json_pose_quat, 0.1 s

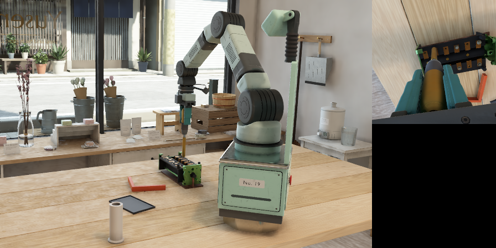R 354 -431 234, 0 0 -100, -64 77 0, 30. Camera -153 1513 623, 25 -95 -20, -97 -26 3
{"arm": {"position": [0.354, -0.431, 0.234], "rotation": [0.000, -0.339, 0.941, 0.002], "gripper": 0.030}}

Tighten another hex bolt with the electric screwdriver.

{"arm": {"position": [0.355, -0.430, 0.234], "rotation": [0.000, -0.339, 0.941, 0.001], "gripper": 0.020}}
